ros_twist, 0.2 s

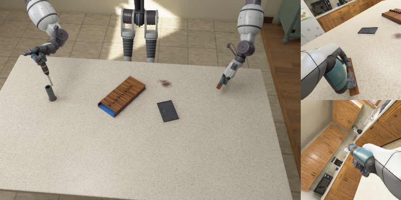R 698 -428 354, 92 40 0, 40 -92 0, 0, tips 71 123 96, 33 57 70, 7 45 70. L 461 580 62, -8 -20 -98, -93 36 0, 5, tips 24 -40 133, 27 -73 135, 9 -56 79. Base. Camera 1721 210 1376, -63 -4 -77, -8 100 1

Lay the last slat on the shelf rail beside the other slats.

right_twist: {linear: {x: 0.000, y: 0.000, z: 0.000}, angular: {x: 0.00, y: 0.00, z: 0.00}}
right_gripper: {position: 0.000}
right_thumb: {thumb_x: 0.000, thumb_y: 0.000, thumb_z: 0.000}
right_index: {index_x: 0.000, index_y: 0.000, index_z: 0.000}
right_middle: {middle_x: 0.000, middle_y: 0.000, middle_z: 0.000}
left_twist: {linear: {x: 0.061, y: -0.170, z: 0.003}, angular: {x: 0.01, y: 0.00, z: 0.38}}
left_gripper: {position: 0.000}
left_thumb: {thumb_x: 0.000, thumb_y: 0.000, thumb_z: 0.000}
left_index: {index_x: 0.000, index_y: 0.000, index_z: 0.000}
left_middle: {middle_x: 0.000, middle_y: 0.000, middle_z: 0.000}
cmd_vel: {linear: {x: 0.000, y: 0.000}, angular: {z: 0.00}}
